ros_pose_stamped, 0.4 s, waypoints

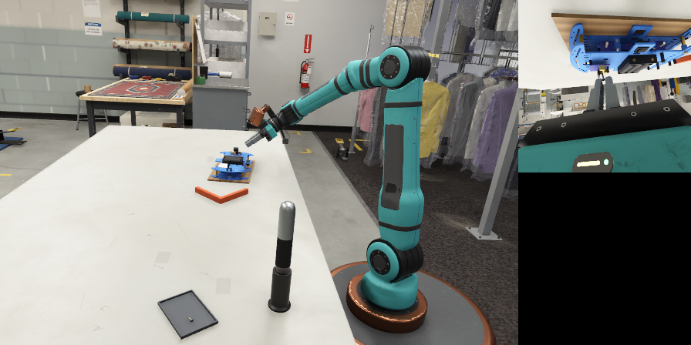R 483 -541 100, 80 0 -61, -6 99 -8, 6. Base. Camera 688 991 534, -16 -93 -34, -99 15 5
pose: {position: {x: 0.4828, y: -0.5410, z: 0.1001}, orientation: {x: -0.047, y: 0.895, z: -0.024, w: 0.443}}
gripper: {position: 0.0061}
base: {forward: 0.0000, left: 0.0000, turn_left: 0.000}

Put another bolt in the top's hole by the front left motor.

pose: {position: {x: 0.4750, y: -0.5730, z: 0.0758}, orientation: {x: 0.004, y: 0.889, z: -0.001, w: 0.458}}
gripper: {position: 0.0000}
base: {forward: 0.0001, left: 0.0003, turn_left: 0.000}
